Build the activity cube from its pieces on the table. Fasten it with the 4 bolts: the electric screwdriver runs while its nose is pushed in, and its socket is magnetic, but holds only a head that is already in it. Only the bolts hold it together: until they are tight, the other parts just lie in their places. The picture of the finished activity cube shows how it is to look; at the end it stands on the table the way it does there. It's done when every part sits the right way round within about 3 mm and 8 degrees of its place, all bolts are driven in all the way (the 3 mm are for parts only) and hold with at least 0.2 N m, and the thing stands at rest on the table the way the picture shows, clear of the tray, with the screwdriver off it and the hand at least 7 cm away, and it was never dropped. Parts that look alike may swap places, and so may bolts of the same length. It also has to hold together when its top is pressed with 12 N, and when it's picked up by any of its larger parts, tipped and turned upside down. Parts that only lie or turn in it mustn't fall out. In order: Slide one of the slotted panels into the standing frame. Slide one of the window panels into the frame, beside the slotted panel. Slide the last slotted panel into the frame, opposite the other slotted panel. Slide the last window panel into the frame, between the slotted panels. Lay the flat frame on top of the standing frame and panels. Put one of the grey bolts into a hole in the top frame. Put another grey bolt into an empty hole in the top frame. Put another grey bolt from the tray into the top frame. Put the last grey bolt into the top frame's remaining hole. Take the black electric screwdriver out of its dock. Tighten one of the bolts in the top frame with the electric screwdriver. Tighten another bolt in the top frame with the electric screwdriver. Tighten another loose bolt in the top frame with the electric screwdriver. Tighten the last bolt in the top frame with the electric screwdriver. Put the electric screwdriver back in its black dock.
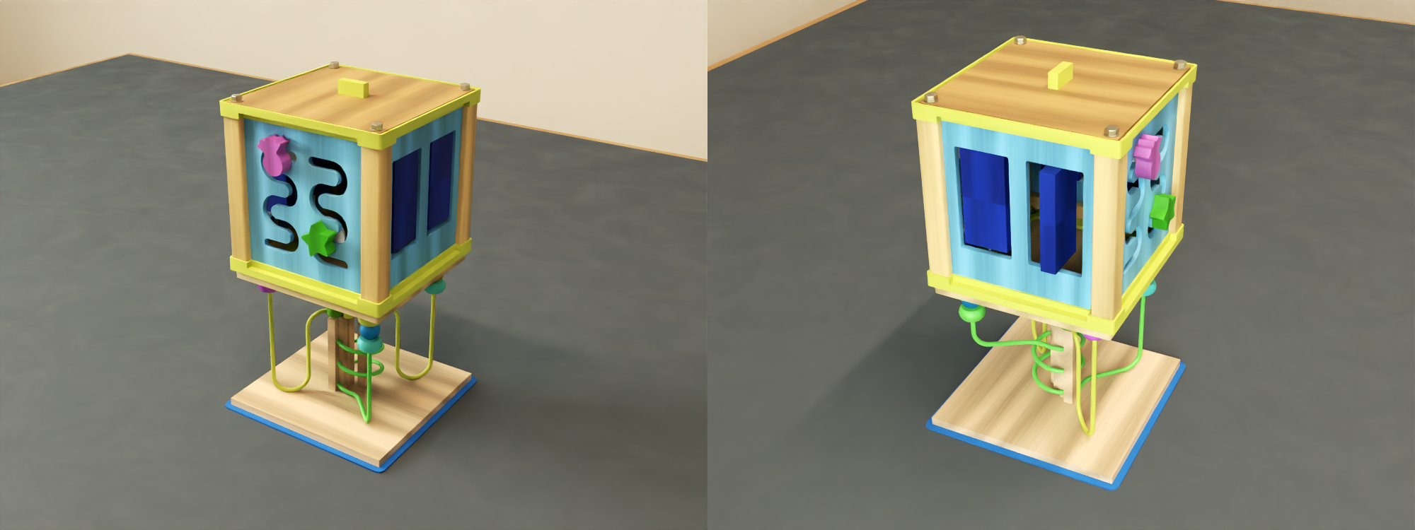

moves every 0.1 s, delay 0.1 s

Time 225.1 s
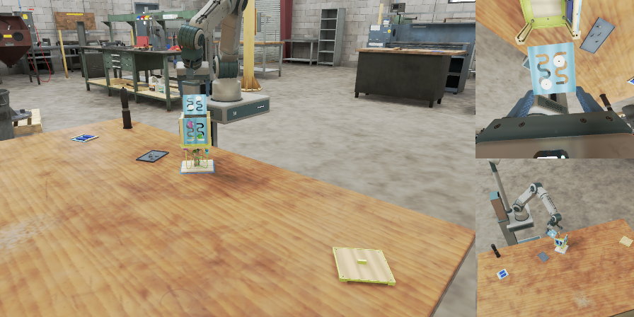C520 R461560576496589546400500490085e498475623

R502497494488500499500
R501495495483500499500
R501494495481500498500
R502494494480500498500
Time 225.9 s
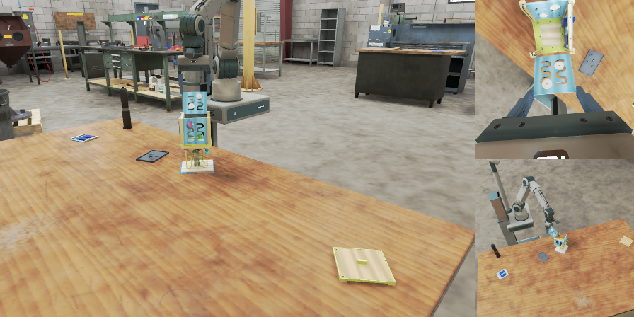C520 R462557572500600505400500490085e495461642

R500496493479500498500
R500496493480500498500
R501496493480500498500
R501497494481500498500
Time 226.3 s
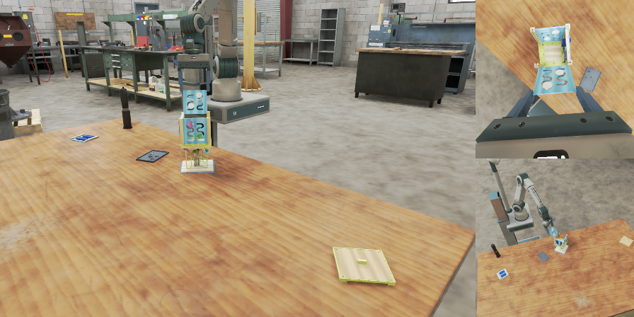C520 R462555569502597476400500490085e491455654

R501497495483500499500
R501495496489500499500
R501492498494500499500
R500488501
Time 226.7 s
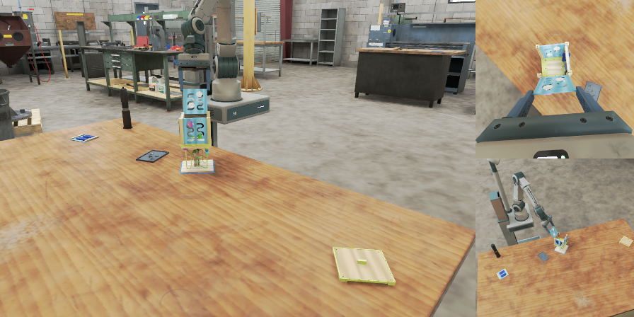C520 R463554567504589455400500490085e488453662

R499487502
R500490500
R500496496
R500500495500500500497
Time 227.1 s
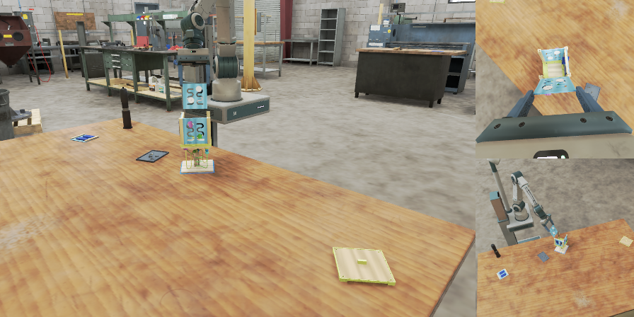C520 R462549567505588453400500490084e487452665

R500502495
hold
hold
hold
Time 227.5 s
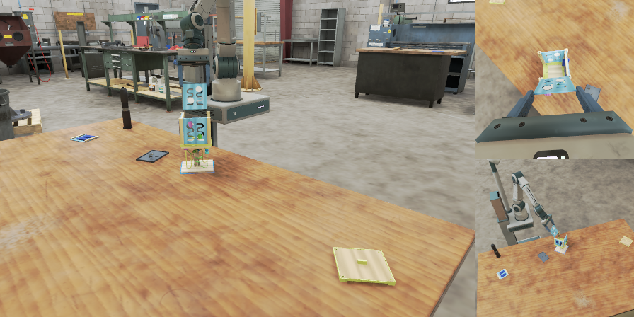C520 R463549565505588453400500490084e488452663

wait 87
R500500500500500500490
R499501499500500499490
R498503498500500497490
R499504498500500496500
R500504499
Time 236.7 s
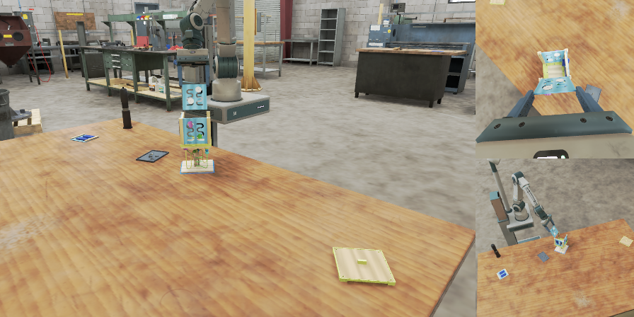C520 R462550565506588453400502490084e487453662

R500503500
hold
hold
R499500500
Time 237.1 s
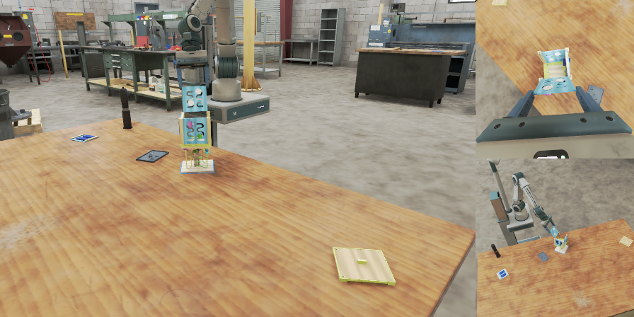C520 R462551565508588453401504490084e487453661

R499501499500500502500
R500501499500500503500
R502501500500500503500
hold
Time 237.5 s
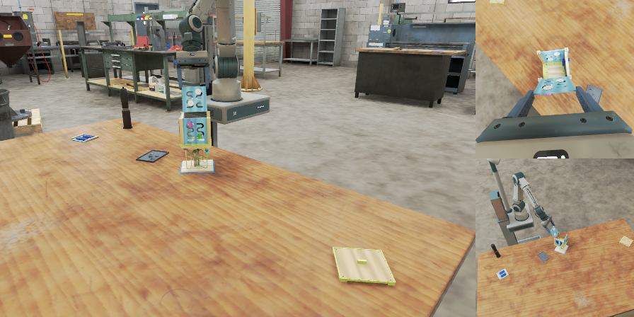C520 R462552565506588453400502490084e487453661

R501500501
hold
hold
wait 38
R500500499501500500500
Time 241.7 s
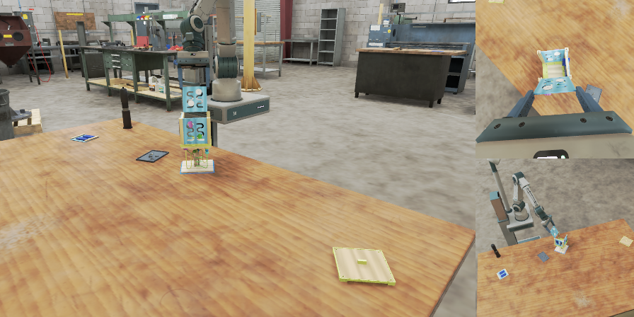C520 R462552565505588453400501490084e488453661

R501499496506500500500
R502498493511500501500
R502497489514500502500
R502497488516500502500
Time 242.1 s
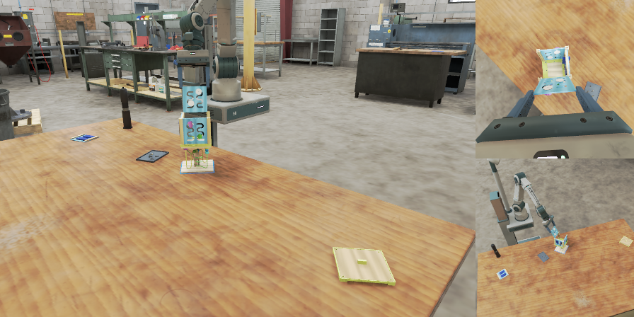C520 R463551563504593462400501491084e489454658

R501498487517500501500
R501499488517500501500
R502500489515500501500
R502501490513500501500
